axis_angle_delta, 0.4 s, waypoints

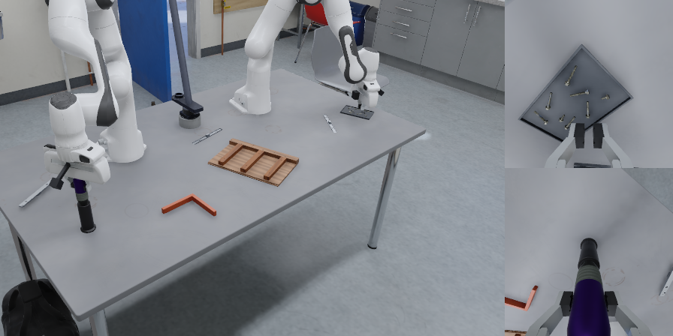R 400 -681 168, 0 0 -100, -86 -51 0, 35. L 421 717 47, 0 0 -100, 91 -42 0, 9. Camera 1582 -1088 986, -61 58 -54, 67 74 4

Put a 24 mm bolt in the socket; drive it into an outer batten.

right position: 0.0 0.0 0.0; rotation: 0.61 -0.79 -0.07 0.1; gripper: 0.0
left position: 0.1 0.0 -0.4; rotation: 0.99 0.12 0.03 0.5; gripper: 1.0
